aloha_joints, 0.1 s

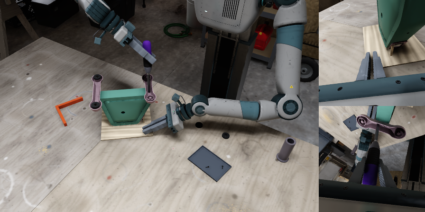R joints 80 52 -77 110 -54 69 -81, 496 -108 326, -27 69 -67, -77 -57 -28, 34. L joints 33 25 -67 101 -156 35 17, 597 -77 25, 50 -69 -52, -81 -59 0, 8. Torso joints 747. Base. Camera 1266 411 976, -61 -38 -70, -53 84 0
[0.576, 0.433, -1.165, 1.759, -2.716, 0.610, 0.305, 0.06, 1.397, 0.902, -1.339, 1.923, -0.948, 1.210, -1.409, 0.27, 0.747, 0.000, 0.000, 0.000]

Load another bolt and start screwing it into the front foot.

[0.586, 0.417, -1.194, 1.711, -2.691, 0.656, 0.301, 0.07, 1.375, 0.928, -1.337, 1.946, -0.956, 1.198, -1.440, 0.00, 0.744, 0.000, 0.000, 0.000]
